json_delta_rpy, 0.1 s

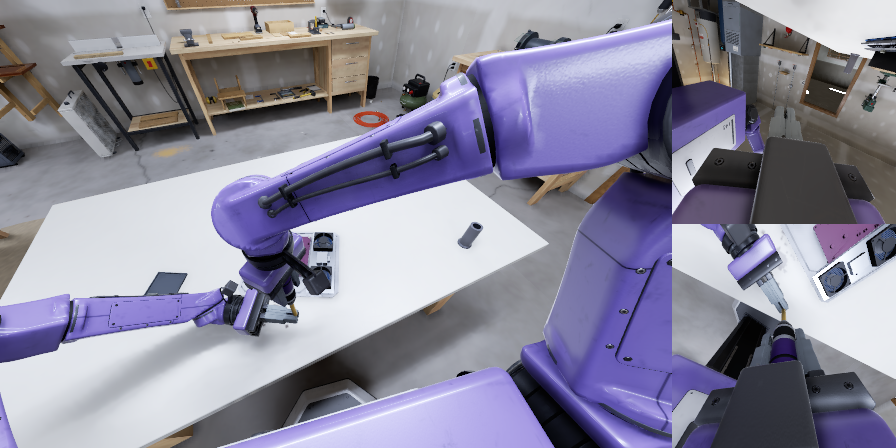R 326 33 263, 0 0 -100, 77 -64 0, 32. L 329 41 114, -32 -95 -1, 95 -32 0, 3. Base. Camera 126 -17 659, 64 -15 -75, -22 -97 0

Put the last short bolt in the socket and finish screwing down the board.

{"right": {"grip": 0.00}, "left": {"position": {"x": 0.1, "y": -0.1, "z": -2.2}, "grip": 0.06}}
